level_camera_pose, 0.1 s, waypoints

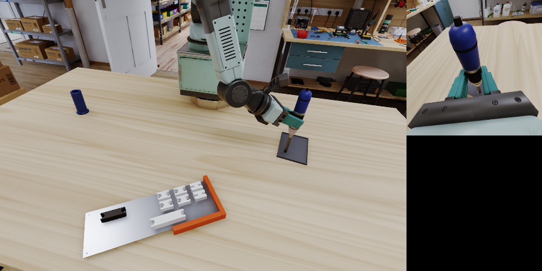R 284 345 535, 88 45 13, 14 0 -99, 32. Camera 1247, 2 61 79, 100 -3 0
R571586384588545513514500401032

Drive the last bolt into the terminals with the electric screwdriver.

R575580383584553512514500401000
